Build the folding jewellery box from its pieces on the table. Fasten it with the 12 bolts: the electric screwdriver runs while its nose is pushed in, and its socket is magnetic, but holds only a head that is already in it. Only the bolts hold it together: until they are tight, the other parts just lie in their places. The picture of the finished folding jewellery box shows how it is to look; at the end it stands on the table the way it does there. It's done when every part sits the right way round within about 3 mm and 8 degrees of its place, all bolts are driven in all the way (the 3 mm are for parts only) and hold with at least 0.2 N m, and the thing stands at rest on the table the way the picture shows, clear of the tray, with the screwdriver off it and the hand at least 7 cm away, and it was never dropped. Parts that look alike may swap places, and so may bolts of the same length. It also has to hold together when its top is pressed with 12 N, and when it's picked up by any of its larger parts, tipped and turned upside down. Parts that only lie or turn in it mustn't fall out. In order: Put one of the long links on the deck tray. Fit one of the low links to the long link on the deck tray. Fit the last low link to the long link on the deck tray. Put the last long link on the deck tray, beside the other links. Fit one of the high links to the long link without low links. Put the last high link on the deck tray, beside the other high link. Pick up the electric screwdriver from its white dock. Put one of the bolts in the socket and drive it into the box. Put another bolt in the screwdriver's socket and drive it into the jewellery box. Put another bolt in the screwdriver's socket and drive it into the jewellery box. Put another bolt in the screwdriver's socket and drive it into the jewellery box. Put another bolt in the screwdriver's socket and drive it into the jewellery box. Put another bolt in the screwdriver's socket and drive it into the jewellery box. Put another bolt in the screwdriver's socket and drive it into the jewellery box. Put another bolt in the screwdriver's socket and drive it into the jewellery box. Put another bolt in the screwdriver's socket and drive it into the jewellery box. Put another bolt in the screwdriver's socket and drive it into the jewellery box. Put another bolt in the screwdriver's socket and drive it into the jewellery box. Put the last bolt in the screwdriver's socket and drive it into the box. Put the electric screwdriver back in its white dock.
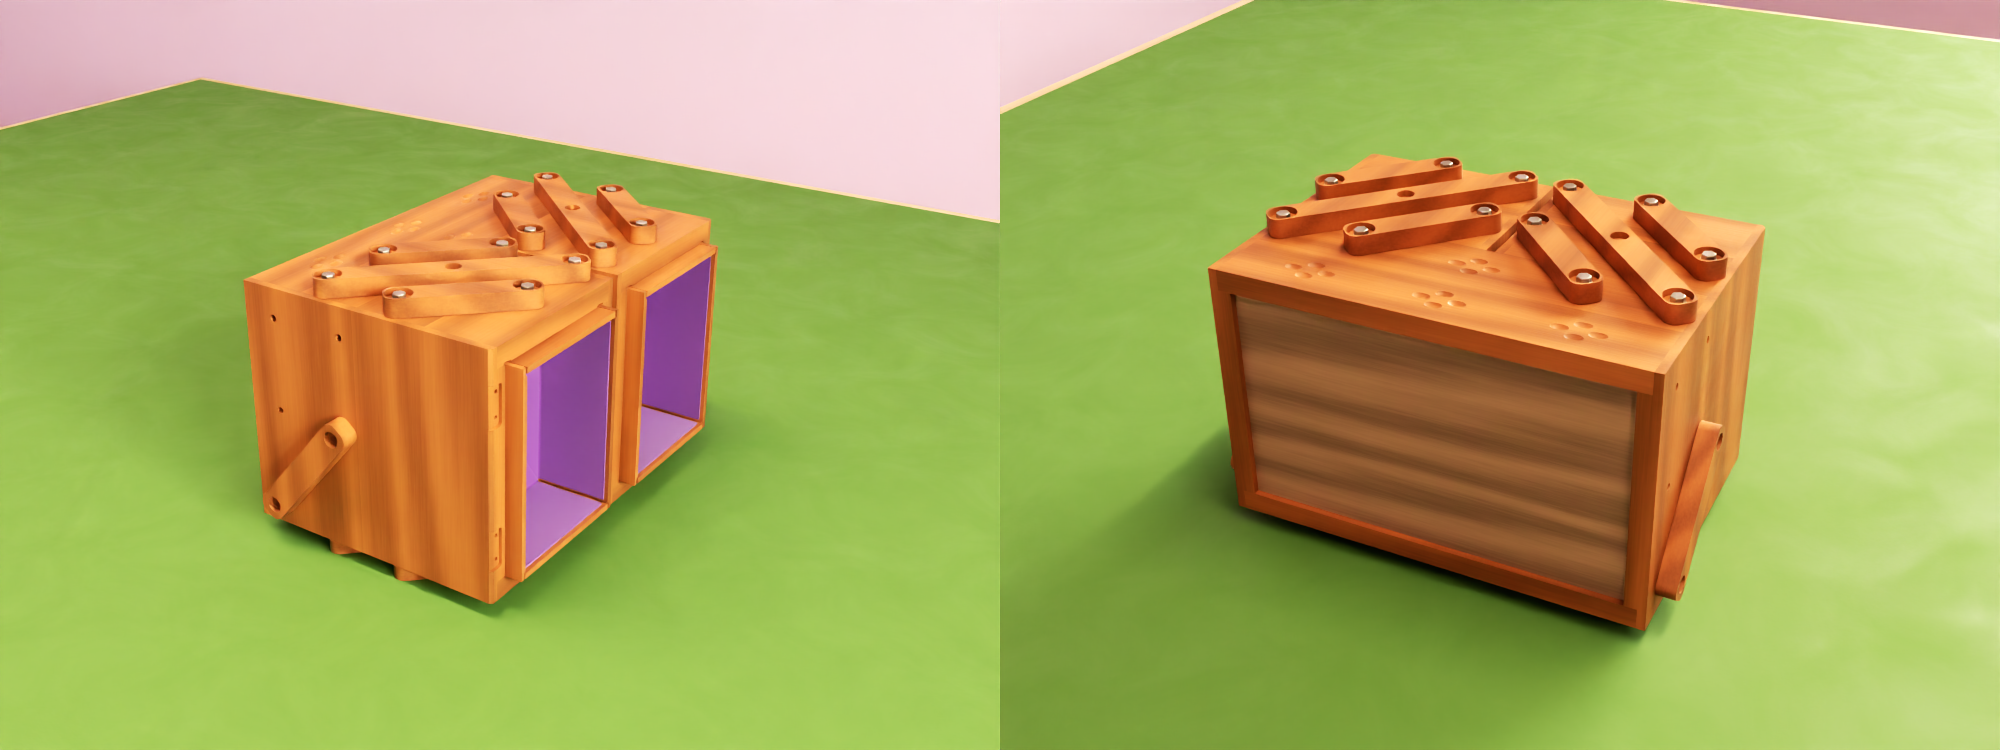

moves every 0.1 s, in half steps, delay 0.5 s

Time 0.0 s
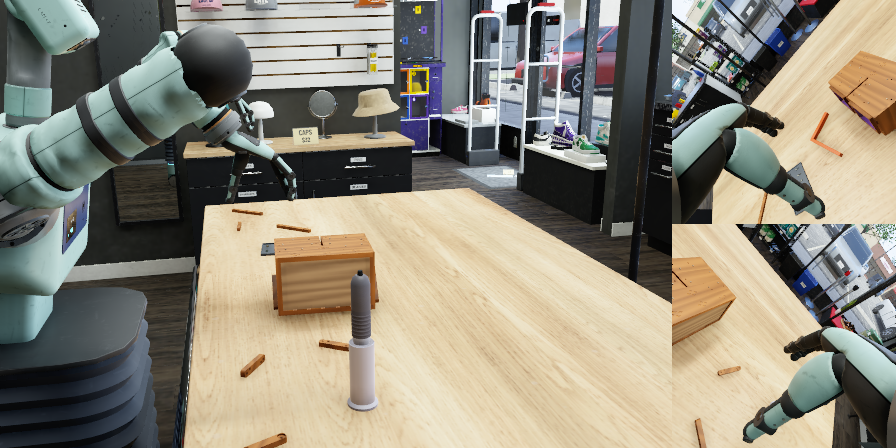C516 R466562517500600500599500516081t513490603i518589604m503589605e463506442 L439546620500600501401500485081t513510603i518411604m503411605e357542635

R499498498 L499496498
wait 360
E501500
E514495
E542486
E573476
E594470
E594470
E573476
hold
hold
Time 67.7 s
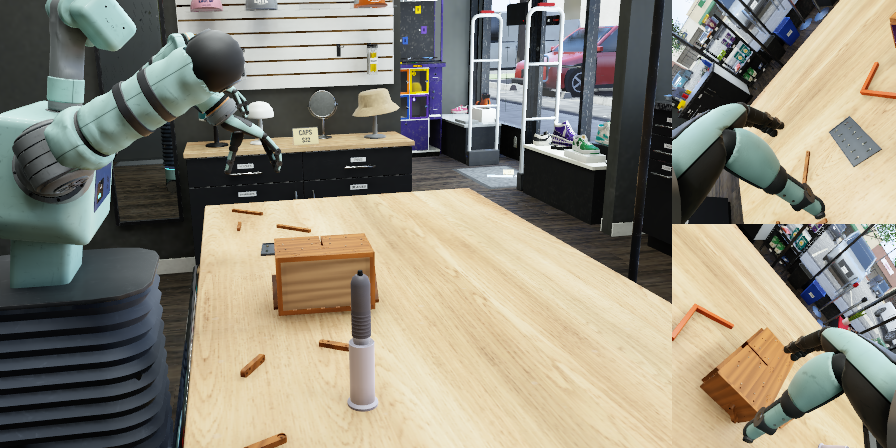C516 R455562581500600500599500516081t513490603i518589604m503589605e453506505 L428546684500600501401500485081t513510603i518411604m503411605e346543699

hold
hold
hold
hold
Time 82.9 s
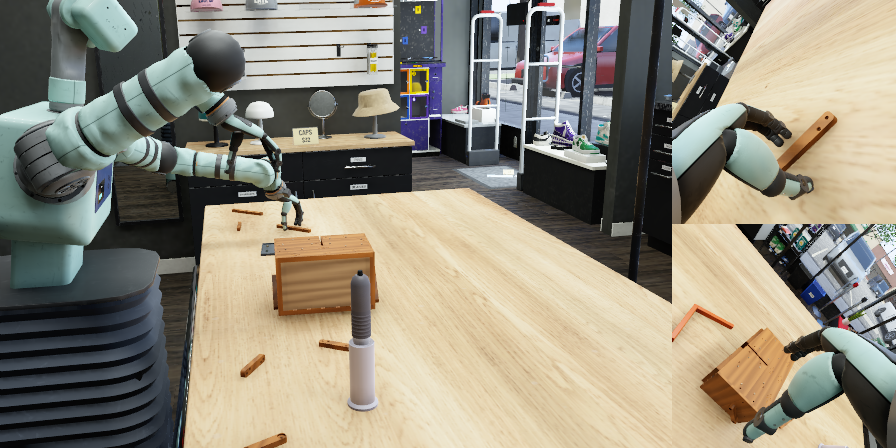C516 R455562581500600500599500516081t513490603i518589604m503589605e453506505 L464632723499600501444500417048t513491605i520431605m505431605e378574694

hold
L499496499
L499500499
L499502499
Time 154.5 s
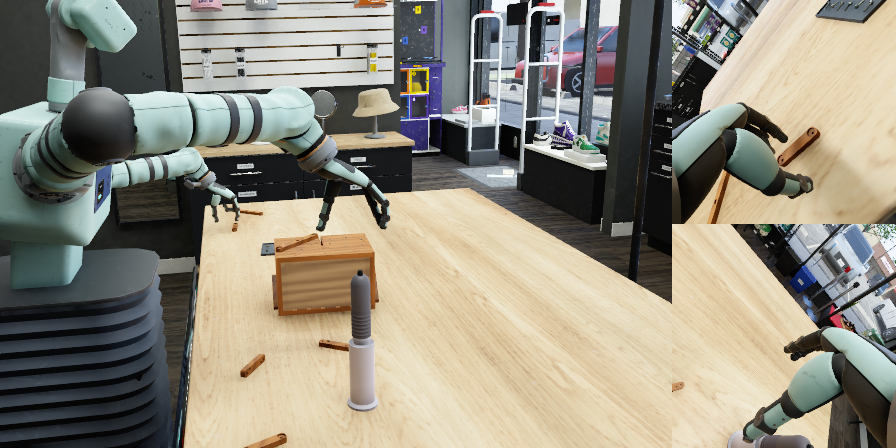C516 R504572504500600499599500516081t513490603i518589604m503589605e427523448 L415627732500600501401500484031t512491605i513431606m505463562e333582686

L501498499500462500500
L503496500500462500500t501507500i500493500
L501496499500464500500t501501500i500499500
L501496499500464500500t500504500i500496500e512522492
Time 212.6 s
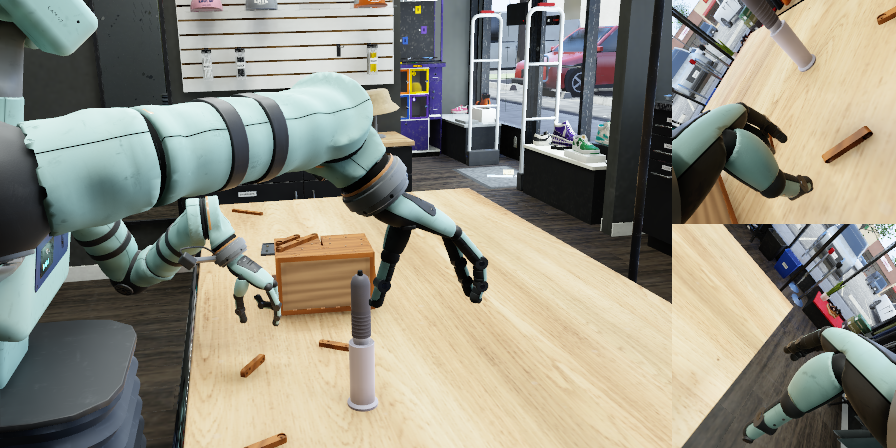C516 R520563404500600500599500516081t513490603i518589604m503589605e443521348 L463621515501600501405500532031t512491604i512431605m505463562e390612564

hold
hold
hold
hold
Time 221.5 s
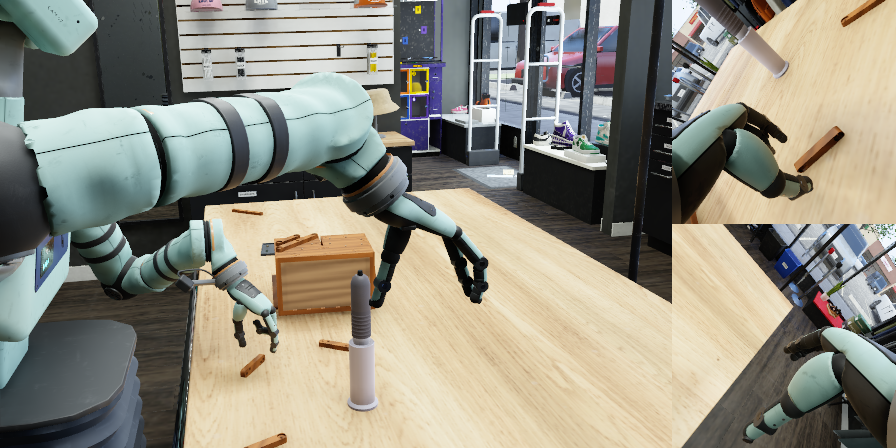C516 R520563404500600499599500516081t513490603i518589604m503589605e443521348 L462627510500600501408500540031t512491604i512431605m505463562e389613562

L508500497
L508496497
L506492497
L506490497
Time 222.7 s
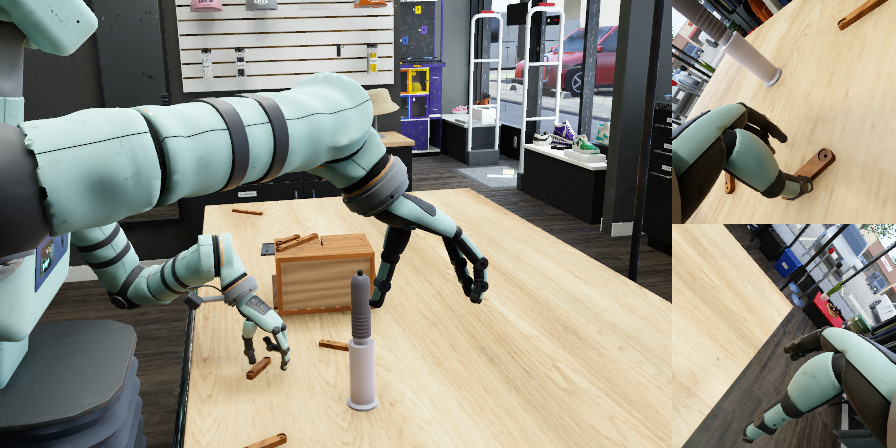C516 R520563404500600500599500516081t513490603i518589604m503589605e443521348 L468631503501600501409500541031t512491604i512431605m505463562e394615557

L496496502500534500500t500504500i500496500
L496496504500536500500i500497500
L496498504500536500500t500505500i500496500
L496498502499534501500t500503500
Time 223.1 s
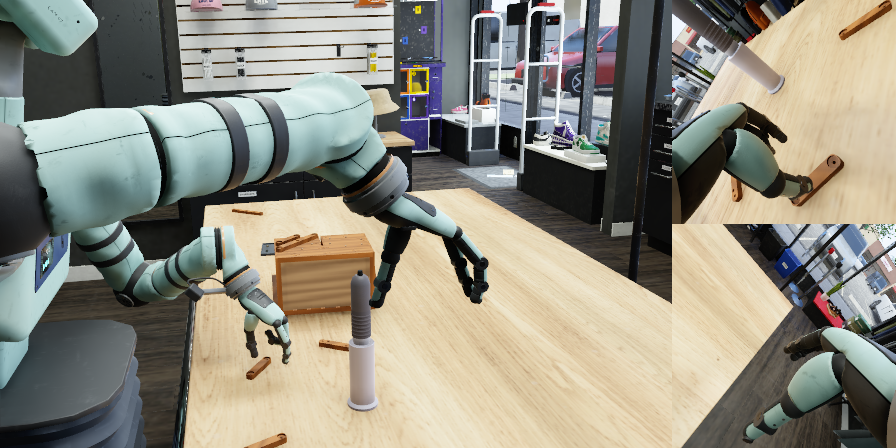C516 R520563404500600500599500516081t513490603i518589604m503589605e443521348 L468627503501600501411501546031t512491604i512430605m505463562e397614558

L496498502499534501500t500506500i500494500
L496498502500536500500t500503500i500497500
L496496502500536500500t500506500i500494500e517488508
L496496502500536500500t500503500i500497500
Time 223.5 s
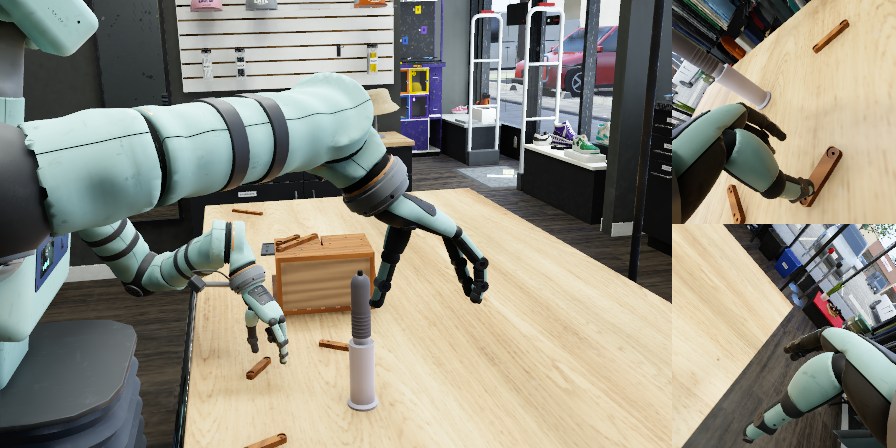C516 R520563404500600500599500516081t513490603i518589604m503589605e442521348 L468627503502600501426501568036t512494604i512427605m505463562e399610564

L497498503500536500500t500506500i500495500
L497498503500536500500t500503500
L496498502499534501500t501505499i501495499
L496498502499534501500
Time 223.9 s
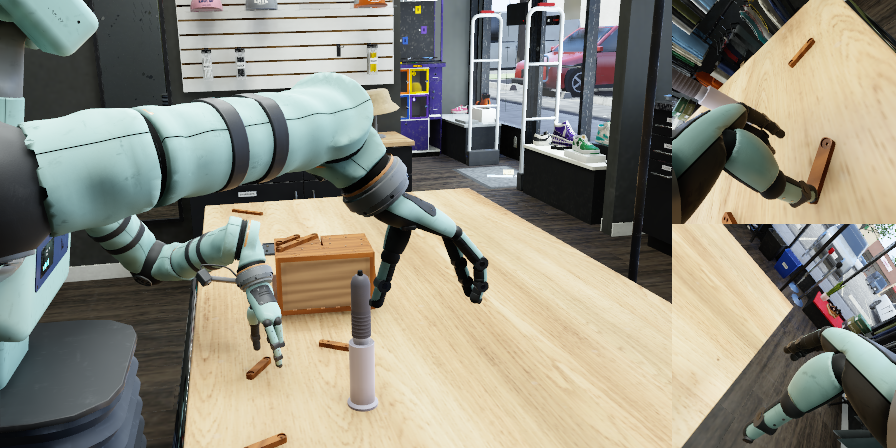C516 R520563404500600500599500516081t513490603i518589604m503589605e442521348 L467627503502600501450500587045t512500604i512421605m505463562e403605568

L496496502500536500500t500504499
L496496502500536500500t500502500
L497496503500536500500e525490493
L497496503500534500500
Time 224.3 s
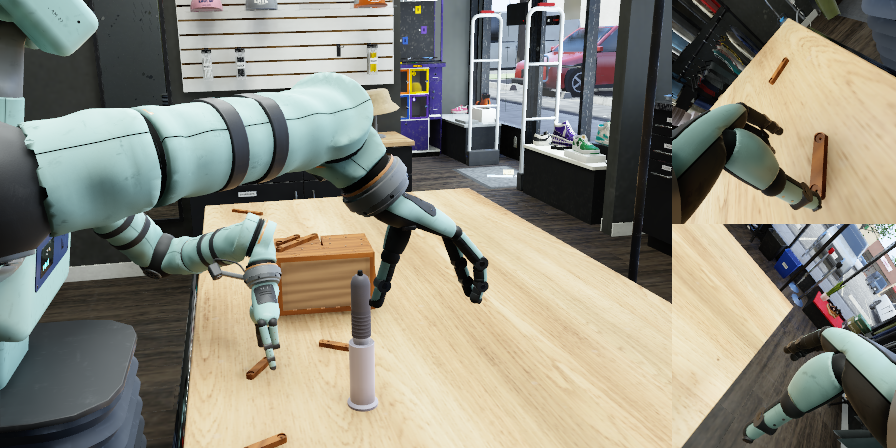C516 R520563404500600499599500516081t513490603i518589604m503589605e442521348 L467627503502600500476500597054t512506604i512415605m505463562e408602570

L494498503500534500500
L494498503500534500500
L496498502500530500500
L496498502500526500500
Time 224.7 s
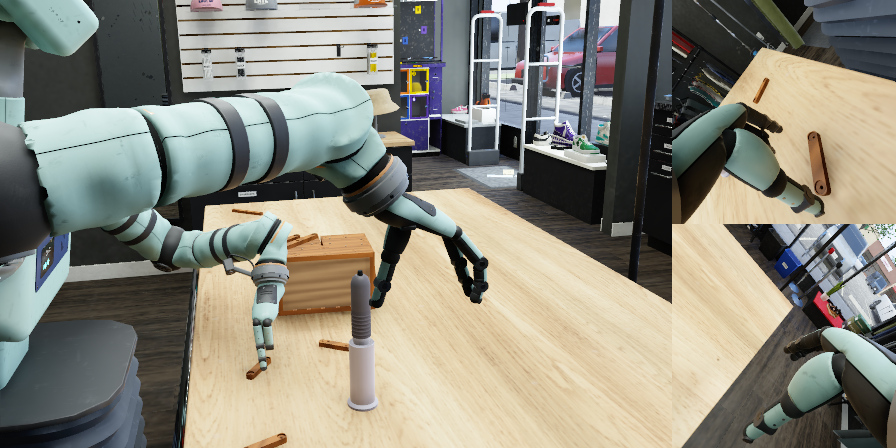C516 R520563404500600499599500516081t513490603i518589604m503589605e442521348 L466627504501600499504501600059t512510603i513413605m505463562e413599570

L494498503500518500500
L494498503500510500500
hold
hold
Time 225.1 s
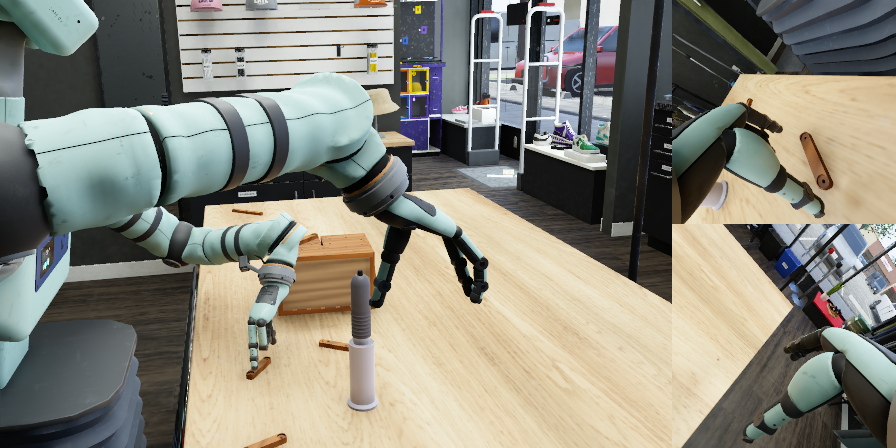C516 R520563404500600499599500516081t513490603i518589604m503589605e442521348 L465627504501600499529501596059t513509604i513413605m505463562e418596569

hold
hold
hold
hold
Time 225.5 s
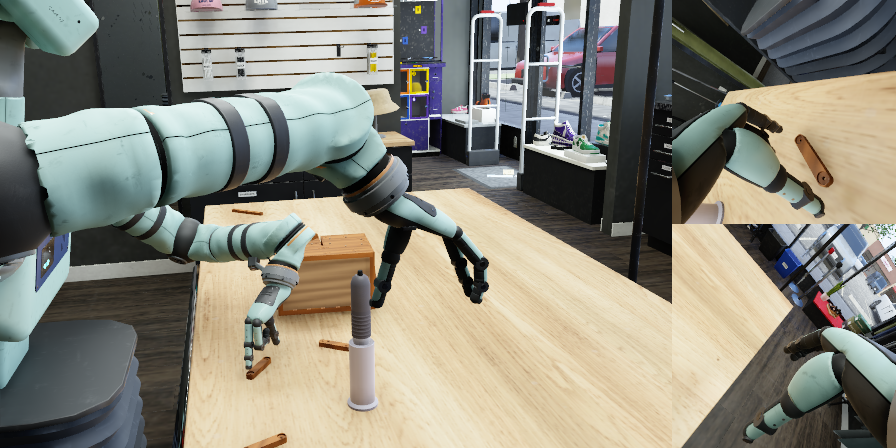C516 R520563404500600500599500516081t513490603i518589604m503589605e442521348 L465627504501600498541501591058t513509604i513413605m505463562e420595569

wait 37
L493502499
L484508499501500499500
L486512501
L493516502
L496514502
L497510500
L497508500
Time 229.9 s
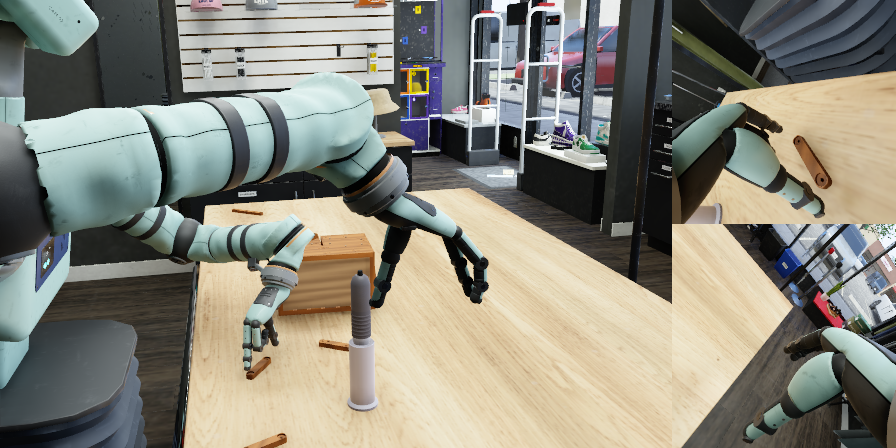C516 R520563404500600500599500516081t513490603i518589604m503589605e442521348 L463628504501600499540500591058t513509604i513413605m505463562e419596569

L497506500
hold
hold
hold
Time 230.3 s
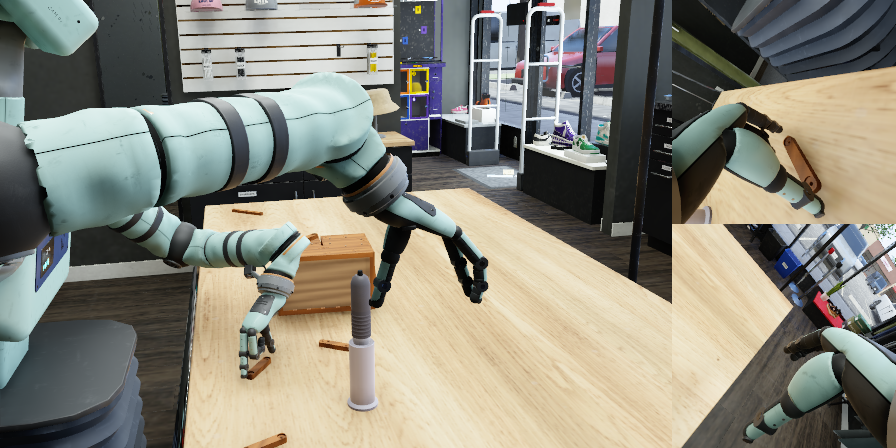C516 R520563404500600500599500516081t513490603i518589604m503589605e442521348 L463632504501600499541500591058t513509604i513413605m505463562e417598568

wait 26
L499500501
L499500501501500501500t500498501i499502501
Lt500495501i499505501
Lt500495501
Lt500494500i500505500
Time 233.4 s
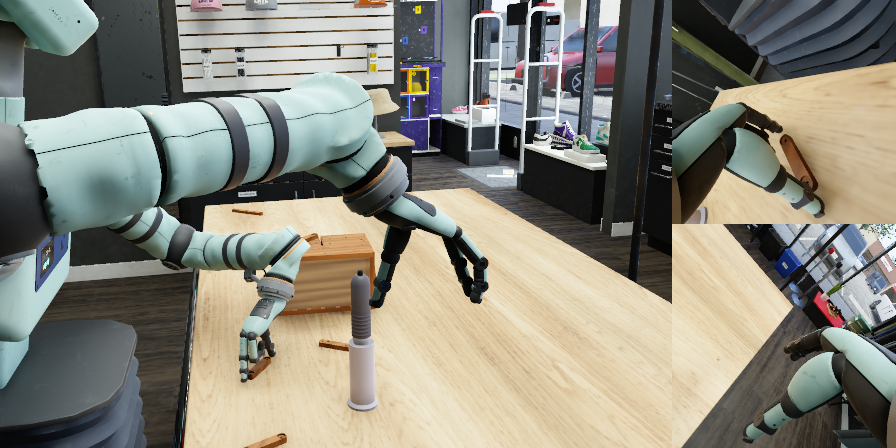C516 R520563404500600500599500516081t513490603i518589604m503589605e442521348 L462633504501600499541500591058t513509604i513413605m505463562e417598568

Lt500495500
Lt500496500i500503500
Lt500496500i500504500
Lt500499500i500502500
Lt500496501i500504501m500500498
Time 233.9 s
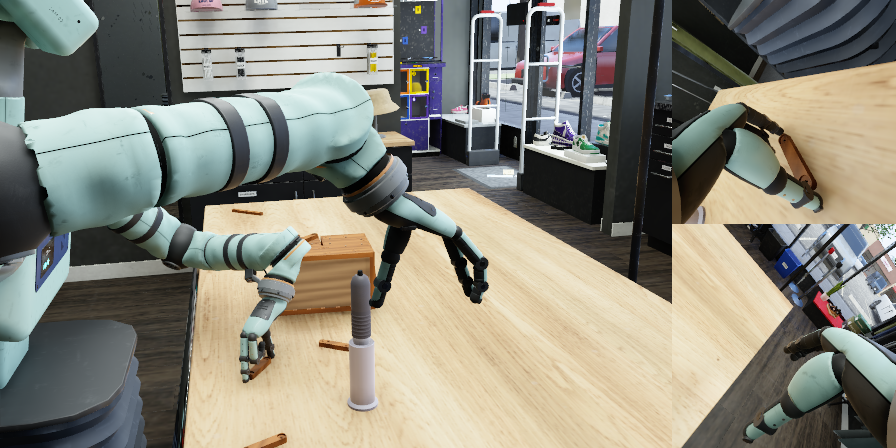C516 R520563404500600500599500516081t513490603i518589604m503589605e442521348 L462633504501600500541500591051t513505605i512418606m505463562e417598568

Lm500500497
Lt500495500i501505500
Lm500500497
hold
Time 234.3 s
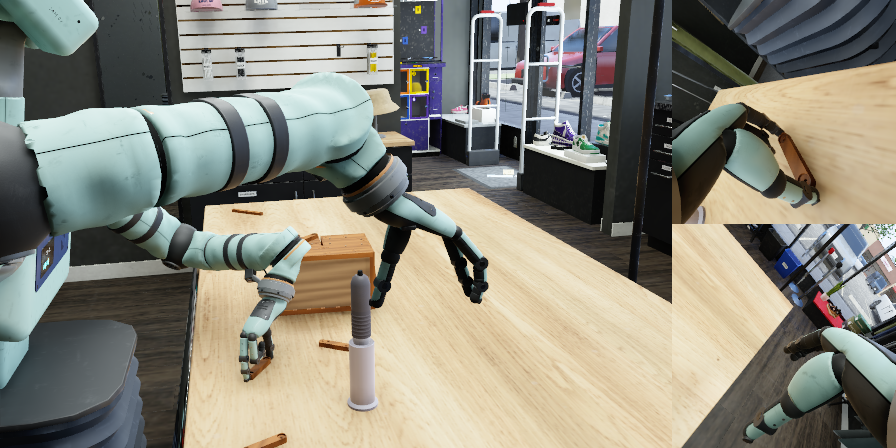C516 R520563404500600500599500516081t513490603i518589604m503589605e442521348 L462633505501600500541500591046t513501604i512421605m505463562e417598568

Li500504501
hold
hold
hold
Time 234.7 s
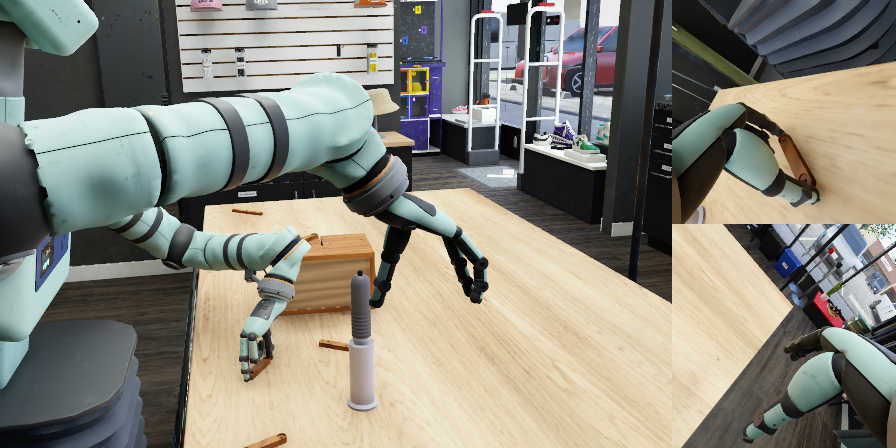C516 R520563404500600500599500516081t513490603i518589604m503589605e442521348 L462633504501600500541500591045t513500605i513422605m505463560e417598568

hold
hold
hold
hold
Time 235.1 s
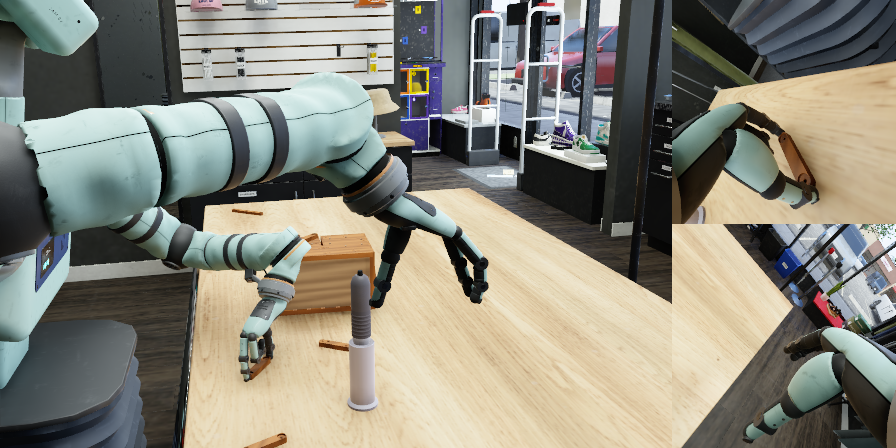C516 R520563404500600500599500516081t513490603i518589604m503589605e442521348 L462633504501600500541500591045t513500604i513422606m505463558e417598568

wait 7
Lt501496501
hold
hold
hold
hold
hold
Lt499495500
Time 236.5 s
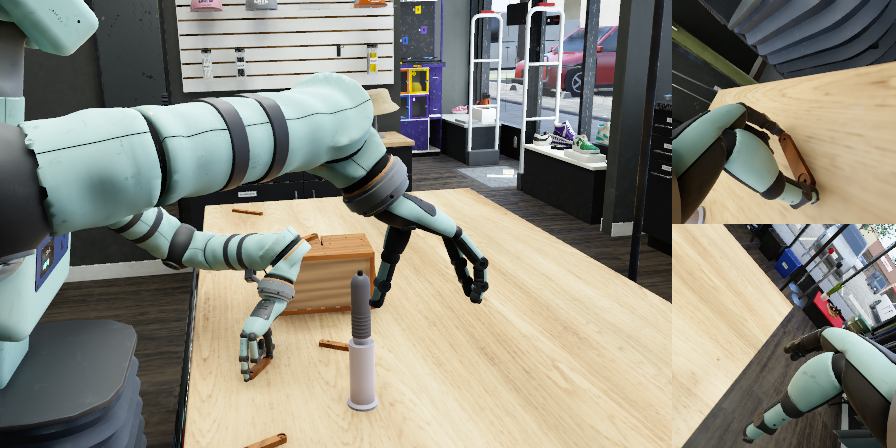C516 R520563404500600500599500516081t513490603i518589604m503589605e442521348 L462633504501600500541500591045t513500604i513422606m505463558e417598568

hold
hold
Lt500496501
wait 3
Lt501495500
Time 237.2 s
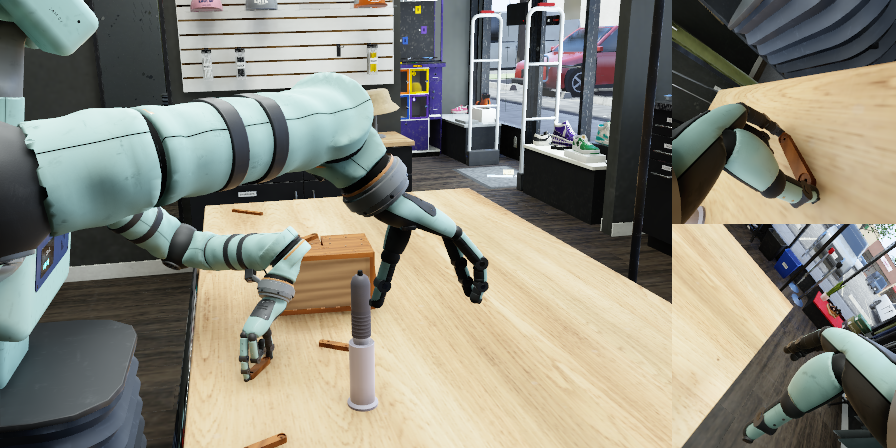C516 R520563404500600500599500516081t513490603i518589604m503589605e442521348 L462633504501600500541500591045t513500604i513422606m505463558e417598568

L499490501500498500500e500504497
L500476503500494500500
L500468508500486500500i499504500
L503464514500474500500
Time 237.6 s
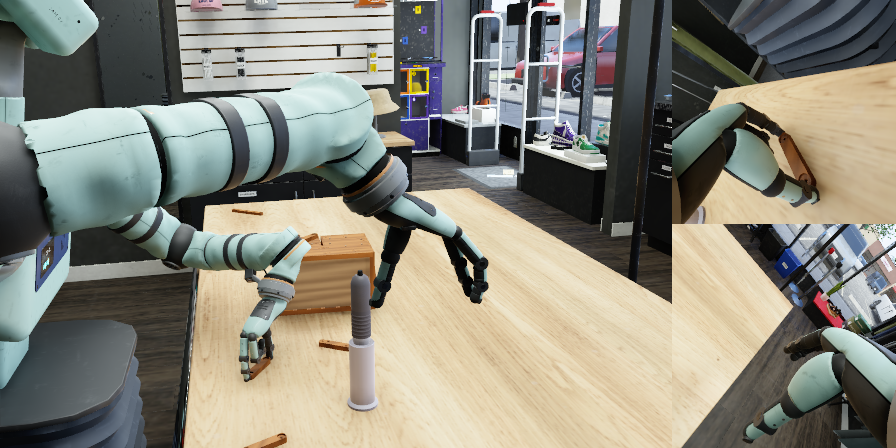C516 R520563404500600500599500516081t513490603i518589604m503589605e442521348 L462633504501600500541500591045t513500605i513422606m505463558e417598568

L504466520500466500500i500504500
L502466521499464499500
L502466521499464499500t499496501
L504466523500464500500
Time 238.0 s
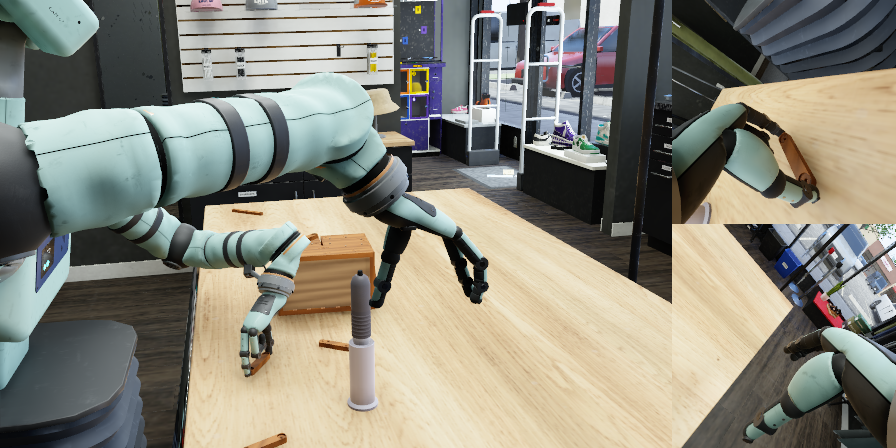C516 R520563404500600500599500516081t513490603i518589604m503589605e442521348 L463629505501600500535500594045t514500604i513422606m505463558e417597569

L505466521500464500500e482492516
L504466520500464500500
L504466520500464500500
L502466521500464500500
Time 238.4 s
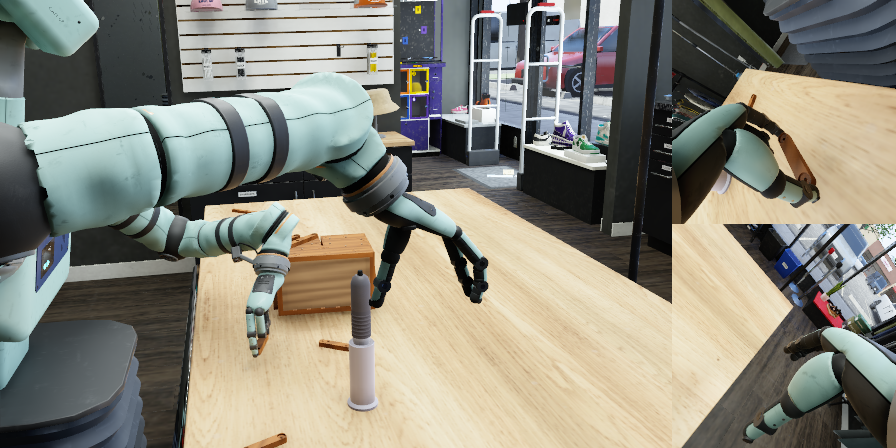C516 R520563404500600500599500516081t513490603i518589604m503589605e442521348 L464623509501600500512500599045t514500604i512422605m505463558e413595574

L504466523500462500500
L505468524500462500500
L505468524500464500500e486488515
L504470525500464500500
